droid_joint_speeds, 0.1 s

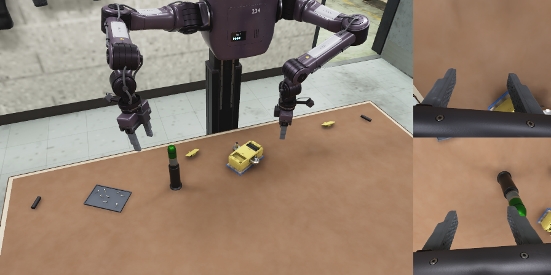R joints 128 70 -129 76 -84 20 44, 494 -499 1036, 11 13 -99, -77 64 1, 66. L joints 88 26 -109 106 -71 -7 52, 401 73 855, -1 0 -100, 88 -47 -1, 67. Torso joints 746. Base. Camera 1326 -549 1736, -72 23 -65, 31 95 -1

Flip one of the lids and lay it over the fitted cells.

[0.00, 0.00, 0.00, 0.00, 0.00, 0.00, 0.00, 0.40, -0.12, 0.25, 0.16, 0.08, -0.13, -0.09, 1.30, 0.39, 0.000, 0.000, 0.000, 0.00]
